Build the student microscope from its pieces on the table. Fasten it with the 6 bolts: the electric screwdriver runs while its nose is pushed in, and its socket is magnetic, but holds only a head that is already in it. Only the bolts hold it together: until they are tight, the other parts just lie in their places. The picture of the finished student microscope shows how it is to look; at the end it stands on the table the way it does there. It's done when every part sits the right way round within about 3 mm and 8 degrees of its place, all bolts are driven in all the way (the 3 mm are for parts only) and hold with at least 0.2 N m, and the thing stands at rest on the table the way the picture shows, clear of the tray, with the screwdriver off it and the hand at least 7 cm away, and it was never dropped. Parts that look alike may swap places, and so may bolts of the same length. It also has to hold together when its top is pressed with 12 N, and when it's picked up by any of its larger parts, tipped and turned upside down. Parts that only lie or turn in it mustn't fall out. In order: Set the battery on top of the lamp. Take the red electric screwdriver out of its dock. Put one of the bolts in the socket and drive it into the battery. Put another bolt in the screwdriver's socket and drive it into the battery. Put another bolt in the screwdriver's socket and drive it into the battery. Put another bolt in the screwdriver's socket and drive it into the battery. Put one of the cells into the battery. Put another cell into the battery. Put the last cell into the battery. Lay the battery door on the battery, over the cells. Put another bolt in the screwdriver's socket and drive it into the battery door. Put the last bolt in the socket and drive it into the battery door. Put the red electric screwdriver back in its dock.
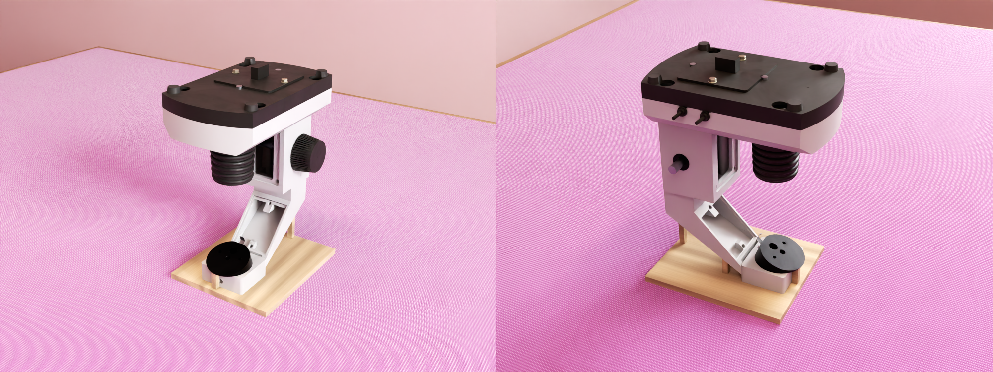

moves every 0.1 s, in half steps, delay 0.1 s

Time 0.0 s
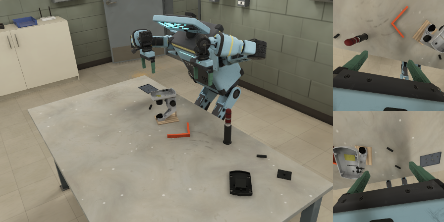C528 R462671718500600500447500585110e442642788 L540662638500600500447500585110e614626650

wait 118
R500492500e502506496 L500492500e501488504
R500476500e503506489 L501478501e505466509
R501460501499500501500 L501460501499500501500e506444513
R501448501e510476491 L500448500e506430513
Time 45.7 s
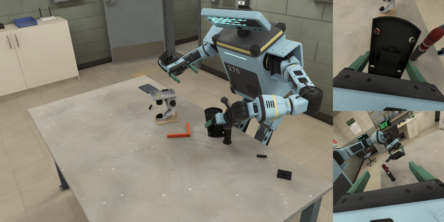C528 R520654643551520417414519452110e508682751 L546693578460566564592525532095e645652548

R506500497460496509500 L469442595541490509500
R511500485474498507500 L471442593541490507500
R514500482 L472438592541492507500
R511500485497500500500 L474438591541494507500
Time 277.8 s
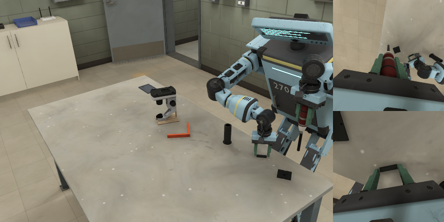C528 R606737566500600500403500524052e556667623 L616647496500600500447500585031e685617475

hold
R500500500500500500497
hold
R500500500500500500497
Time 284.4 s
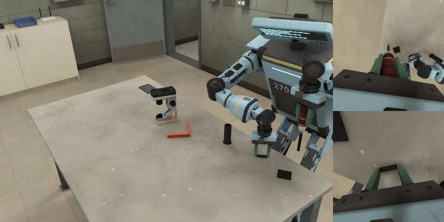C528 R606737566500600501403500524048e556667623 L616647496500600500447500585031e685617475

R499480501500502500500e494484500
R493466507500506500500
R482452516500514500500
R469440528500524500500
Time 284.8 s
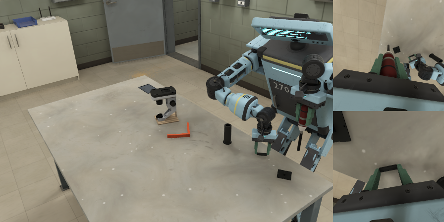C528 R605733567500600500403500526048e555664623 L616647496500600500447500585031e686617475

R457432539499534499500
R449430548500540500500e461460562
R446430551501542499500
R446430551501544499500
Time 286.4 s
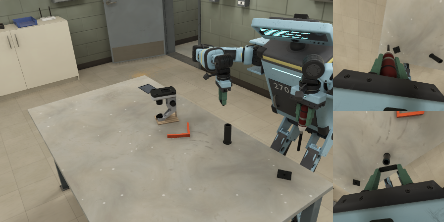C528 R560678609500600499491501600048e543636684 L616647496500600500447500585031e685617475

R425498569501544501500
R425500569501544501500
R425502569500544500500
R422502569500544500500
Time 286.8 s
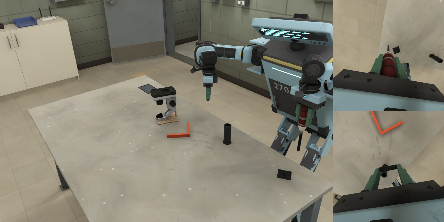C528 R543678624500600500525500597048e549636700 L616647496500600500447500585031e685617475

R422500569501544501500
R424500571501544501500e525494537
R424500571500544500500
R424500571500544500500
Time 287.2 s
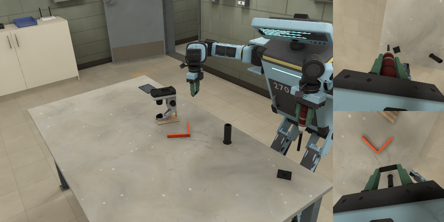C528 R527678639500600500555500584048e555636710 L616647496500600500447500585031e686617475

R425502569501542501500
R425500569501542501500
R425500572501544501500
R427500571501544501500
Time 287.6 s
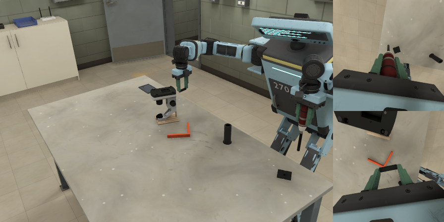C528 R510678654500600500579500562048e558637714 L616647496500600500447500585031e686617475

R427500568501542501500
R430504563500540500500
R439512555500534500500
R458524537501524501500e495498494
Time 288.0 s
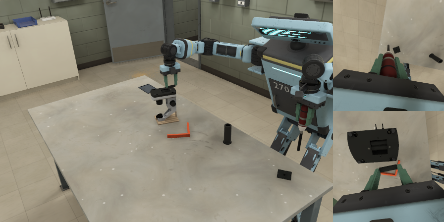C528 R495678669501600500594499534048e557637713 L616647496500600500447500585031e686617475

R476532521500514503500
R490526509500506503500
R496518501
R501514499500500500497
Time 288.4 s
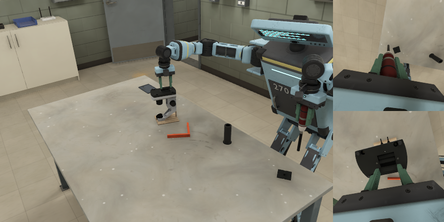C528 R489684675500600499598500521048e556637712 L616647496500600500447500585031e685618475

R501504499500500500497
hold
R500498500500500500497
R499500499500500500497
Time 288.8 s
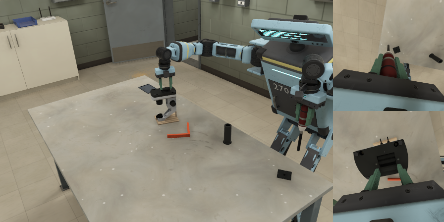C528 R489685675500600500598500521048e556638713 L616647496500600500447500585031e685618475

R499500499500500500497
R500500500500500500497
R501500501500500500497
R500500500500500500497
R500500500500500500497
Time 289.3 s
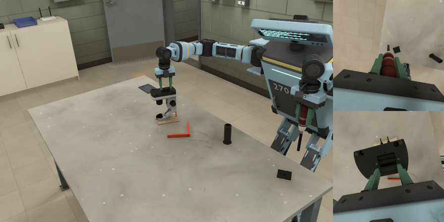C528 R489685675500600500598500521048e556638712 L616647496500600500447500585031e685618475

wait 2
R500500500500500500497
R500500500500500500497
R500500500500500500497
R500500500500500500497
R500502500500498500497
R500506503500498500497
R500508503500500500497
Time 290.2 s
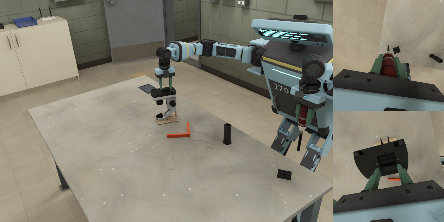C528 R489686675500600500598500522048e556638712 L616647496500600500447500585031e685618475

R500510503500500500497
R500510503
R501510501
R501510501
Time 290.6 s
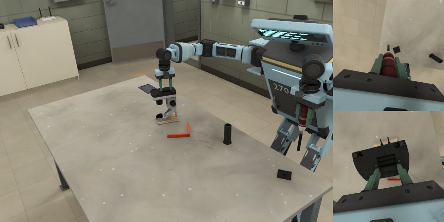C528 R488688676500600500597500522048e556638713 L616647496500600500447500585031e685618475

R500512500
R500512500
R500510500
R500508500
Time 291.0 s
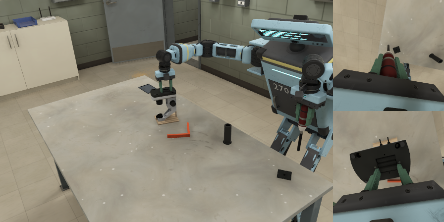C528 R489690676500600500597500522048e556639713 L616647496500600500447500585031e685618475

R500500500500500500497
R500500500500500500497
R500500500500500500497
hold
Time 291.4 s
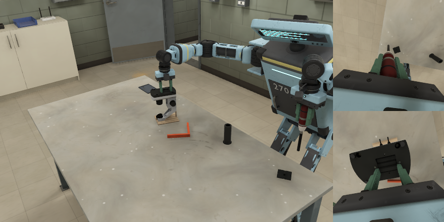C528 R489690676500600500597500522048e556639713 L616647496500600500447500585031e685618475

hold
hold
hold
hold
hold
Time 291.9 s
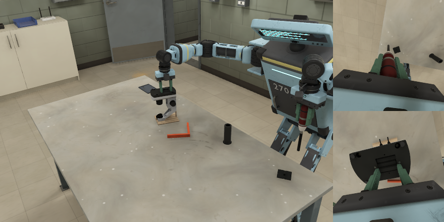C528 R489690676500600500597500522048e556639713 L616647496500600500447500585031e685618475

hold
hold
hold
hold
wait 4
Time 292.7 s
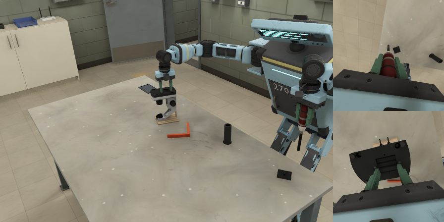C528 R489690676500600500597500522048e556639713 L616647496500600500447500585031e685618475

hold
hold
hold
hold
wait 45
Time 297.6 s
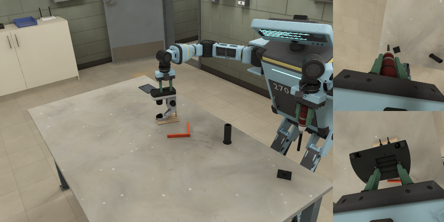C528 R489690676500600500597500522048e556639713 L616647496500600500447500585031e685618475

hold
hold
hold
hold
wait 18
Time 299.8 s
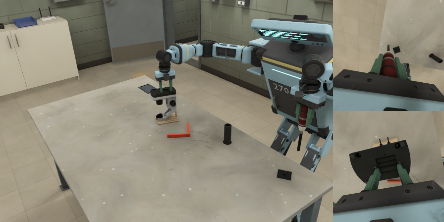C528 R489690676500600500597500522048e556639713 L616647496500600500447500585031e685618475

hold
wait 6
R500500500500500500514
R499500501500500500509
hold
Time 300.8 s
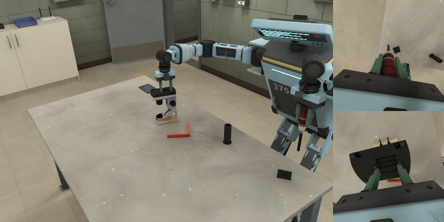C528 R489690676500600500597500522055e556639713 L616647496500600500447500585031e685618475

hold
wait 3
R501494499
R501486499
R507480493501492501500
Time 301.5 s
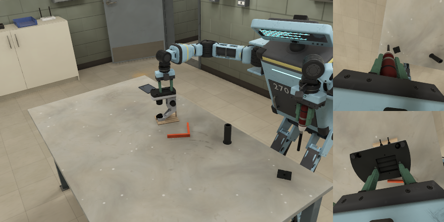C528 R489690676500600500597500522057e556639713 L616647496500600500447500585031e685618475

R517478483501480501493
R533488462500464500500
R549502443500448500480
R559516431501436499500
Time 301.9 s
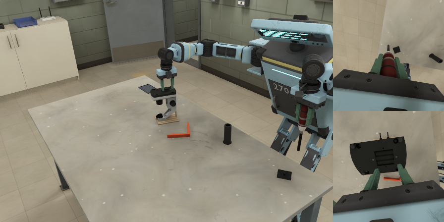C528 R492686671499600500593501536050e557638714 L616647496500600500447500585031e685618475

R564522424500428500500
R564526421499426499500
R564526421499426499500e491502487
R564526419500424500500
